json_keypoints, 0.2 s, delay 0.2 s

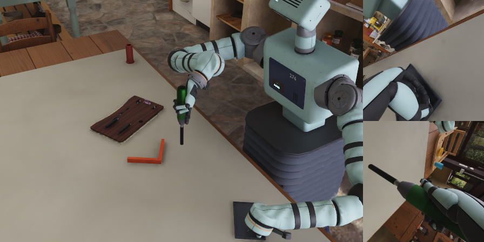R 562 -44 320, 80 -37 -47, 32 93 -18, 0, tips 57 79 66, 17 28 69, 4 21 56. L 421 296 1, 3 2 -100, 64 77 3, 0, tips 15 -33 90, 16 -45 91, 5 -36 61. Base. Camera 1003 839 1003, -39 -70 -59, -88 48 0
{"right": {"points": [465.6, 0.5, 376.4, 558.5, -52.8, 321.3, 564.9, -34.2, 317.8], "thumb": [56.8, 79.3, 66.1], "index": [17.3, 28.3, 69.5], "middle": [4.3, 21.1, 56.1]}, "left": {"points": [417.7, 293.7, 121.0, 427.2, 303.7, 1.4, 414.4, 288.4, 0.8], "thumb": [14.6, -33.4, 90.2], "index": [15.8, -44.7, 91.5], "middle": [5.3, -36.3, 60.9]}, "base": [0.0, 0.0, 0.000]}

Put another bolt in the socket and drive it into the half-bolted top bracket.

{"right": {"points": [465.3, 0.6, 377.2, 558.0, -52.5, 321.7, 564.4, -33.9, 318.2], "thumb": [54.1, 79.5, 68.0], "index": [17.3, 26.9, 63.3], "middle": [4.5, 24.9, 50.4]}, "left": {"points": [417.3, 294.4, 125.4, 426.8, 304.2, 5.7, 414.0, 288.8, 5.1], "thumb": [14.7, -34.1, 89.6], "index": [15.8, -43.9, 91.2], "middle": [5.3, -36.2, 59.9]}, "base": [0.0, 0.1, 0.000]}
